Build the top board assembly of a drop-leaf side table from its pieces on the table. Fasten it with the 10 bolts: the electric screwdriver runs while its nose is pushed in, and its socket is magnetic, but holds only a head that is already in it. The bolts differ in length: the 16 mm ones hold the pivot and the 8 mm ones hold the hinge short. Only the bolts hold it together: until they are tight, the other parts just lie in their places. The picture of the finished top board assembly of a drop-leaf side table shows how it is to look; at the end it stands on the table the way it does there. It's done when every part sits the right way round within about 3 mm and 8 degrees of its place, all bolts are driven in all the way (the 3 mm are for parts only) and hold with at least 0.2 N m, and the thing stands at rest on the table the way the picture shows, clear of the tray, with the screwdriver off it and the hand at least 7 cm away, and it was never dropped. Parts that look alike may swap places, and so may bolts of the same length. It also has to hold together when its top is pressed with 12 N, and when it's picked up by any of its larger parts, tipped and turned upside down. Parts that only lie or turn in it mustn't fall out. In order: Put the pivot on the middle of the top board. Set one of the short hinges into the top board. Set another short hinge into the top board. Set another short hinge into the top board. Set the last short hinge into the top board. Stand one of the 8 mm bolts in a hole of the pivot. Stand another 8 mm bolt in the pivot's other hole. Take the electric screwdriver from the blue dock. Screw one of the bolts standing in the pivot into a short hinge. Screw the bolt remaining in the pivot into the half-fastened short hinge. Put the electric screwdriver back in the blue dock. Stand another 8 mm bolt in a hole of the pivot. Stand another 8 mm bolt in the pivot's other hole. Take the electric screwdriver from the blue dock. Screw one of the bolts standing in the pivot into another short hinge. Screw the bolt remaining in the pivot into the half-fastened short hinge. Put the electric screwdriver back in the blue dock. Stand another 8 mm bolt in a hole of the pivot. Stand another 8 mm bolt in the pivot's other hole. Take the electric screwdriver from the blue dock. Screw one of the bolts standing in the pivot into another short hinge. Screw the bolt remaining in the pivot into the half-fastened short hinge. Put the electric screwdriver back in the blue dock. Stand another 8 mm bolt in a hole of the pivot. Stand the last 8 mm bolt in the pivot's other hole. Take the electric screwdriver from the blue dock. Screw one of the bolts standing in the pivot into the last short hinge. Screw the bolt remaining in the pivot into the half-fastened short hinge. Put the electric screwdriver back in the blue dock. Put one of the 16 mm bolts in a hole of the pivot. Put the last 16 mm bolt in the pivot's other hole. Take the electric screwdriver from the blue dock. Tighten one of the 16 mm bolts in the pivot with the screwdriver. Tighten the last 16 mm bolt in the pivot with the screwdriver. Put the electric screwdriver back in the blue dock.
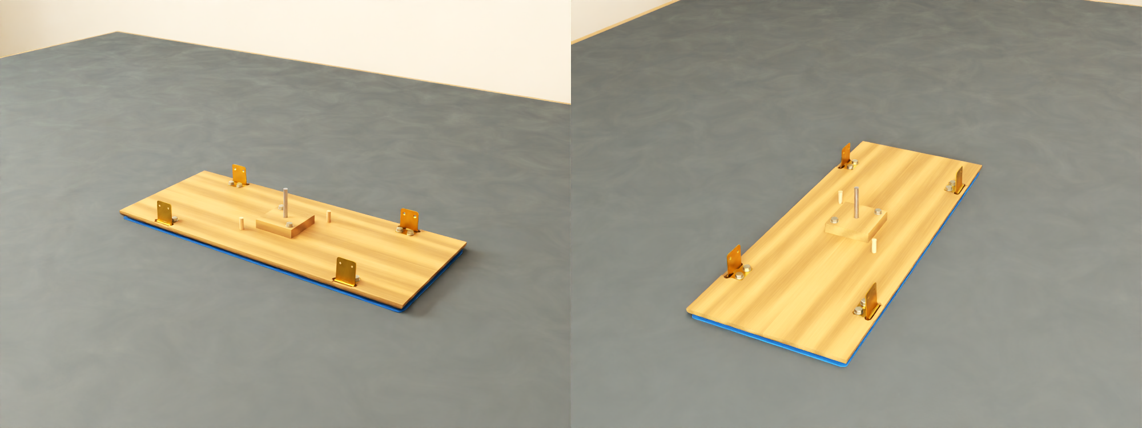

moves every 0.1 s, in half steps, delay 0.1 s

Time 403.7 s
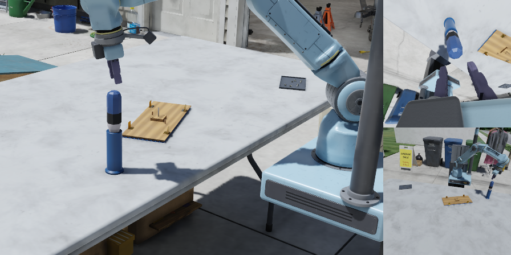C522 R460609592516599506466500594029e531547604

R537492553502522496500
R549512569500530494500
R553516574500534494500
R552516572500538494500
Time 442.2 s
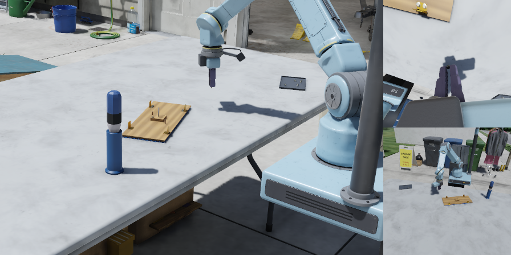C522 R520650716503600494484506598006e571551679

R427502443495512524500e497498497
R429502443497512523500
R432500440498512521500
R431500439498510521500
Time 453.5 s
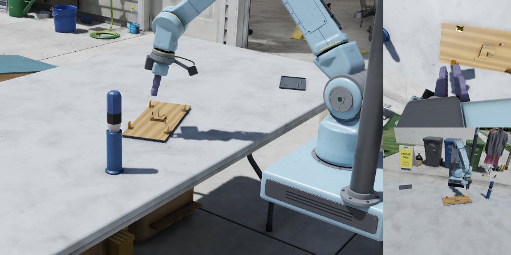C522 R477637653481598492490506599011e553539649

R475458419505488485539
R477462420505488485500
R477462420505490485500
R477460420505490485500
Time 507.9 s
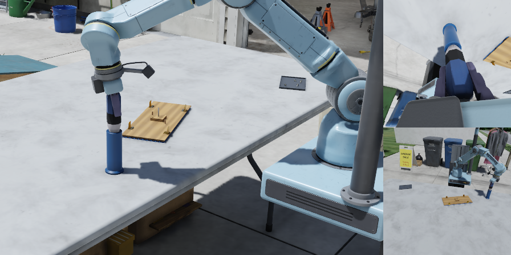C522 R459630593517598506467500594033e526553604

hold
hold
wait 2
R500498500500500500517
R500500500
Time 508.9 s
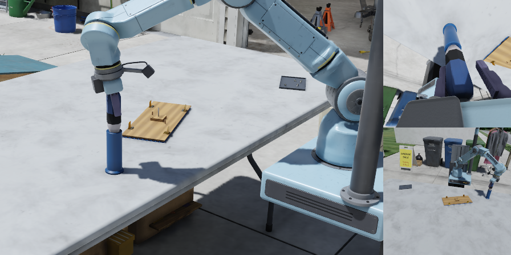C522 R459630593517598506467500594050e526552604

R503502497
R502492496
R500476497
R499456499
R497438497
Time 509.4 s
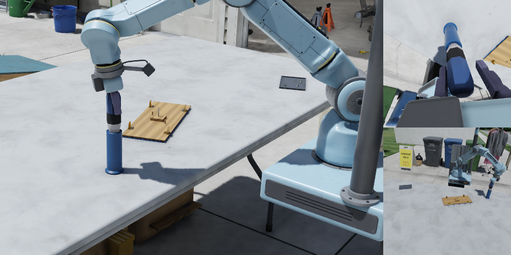C522 R460628592517598506467500594050e527552604

R497428497
R499428499
R499448501
R500478500
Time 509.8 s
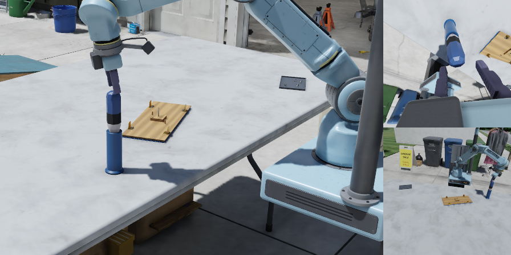C522 R459612592516598506467500594050e530548603

hold
hold
hold
hold
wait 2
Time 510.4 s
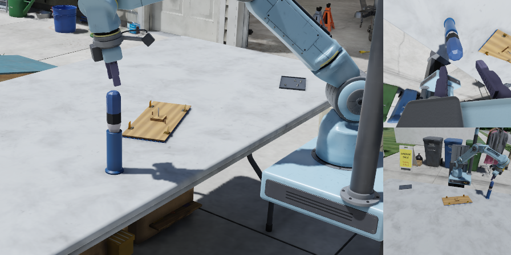C522 R459611592517598506467500594050e530548603

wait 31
B500498500
B500493500
B500485500
B500477500
B500470500
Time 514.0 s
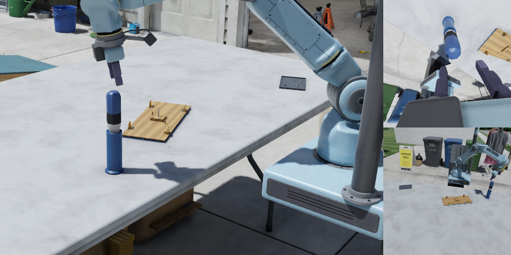C522 R461611594517598506467500594050e532548605

B500463501
B500458501
B500451500
B500446500
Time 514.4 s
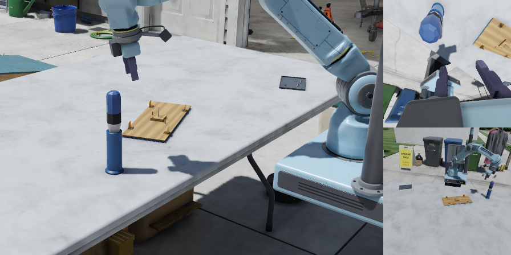C522 R470611606517598506467500594050e541548618

B500441500
B500438501
B500436501
B500434501
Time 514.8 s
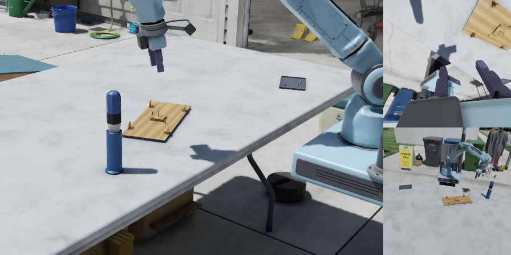C522 R485611626517598506467500594050e556548638

B500432500
B500430500
B500431500
B499432501
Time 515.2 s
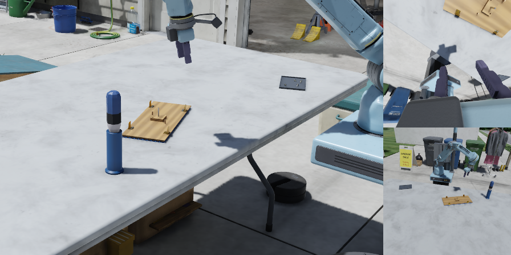C522 R506611653517598506467500594050e578548667

B499434501
B500436501
B500440500
B500443500
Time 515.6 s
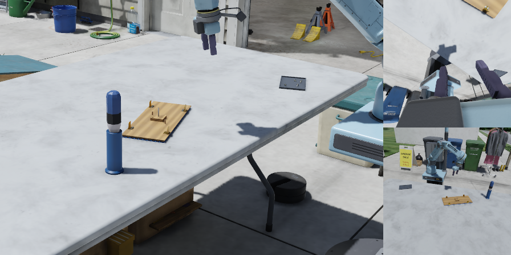C522 R523611675517598506467500594050e595548690

B500449500
B500454501
B500460501
B500466500
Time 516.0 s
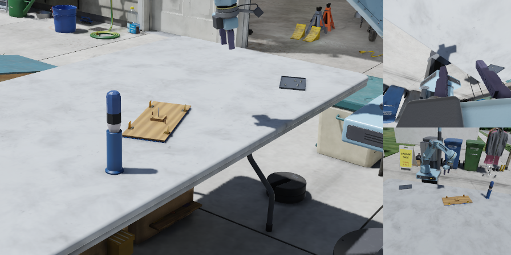C522 R536611692517598506467500594050e608548706

B499474500
B499481500
B501488500
R499500501
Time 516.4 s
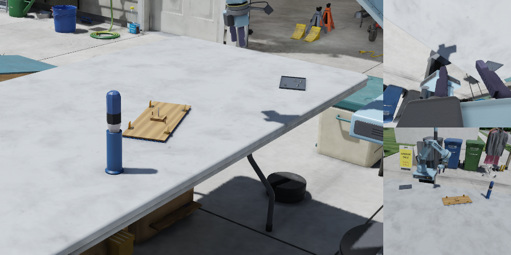C522 R542611700517598506467500594050e613548712

hold
hold
hold
hold
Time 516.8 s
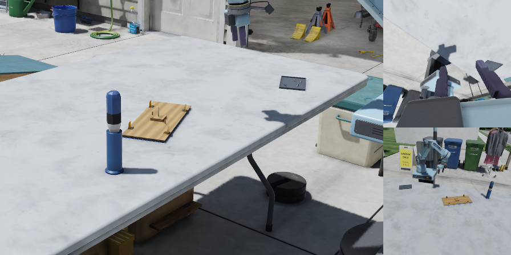C522 R542611701517598506466500594050e613548713

hold
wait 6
R504502507500502500461
R515506527500504497500
R527514549503508494500
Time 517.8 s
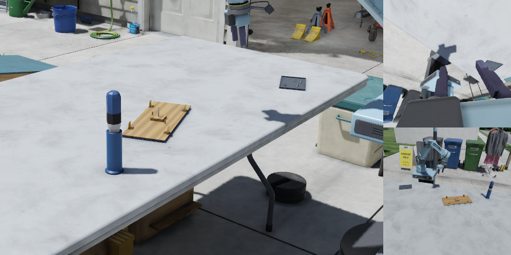C522 R543611703517598506467500595045e614547715

R538522566503514492500
R542528573503518489500
R545530576503522486500
R546530575502524484500
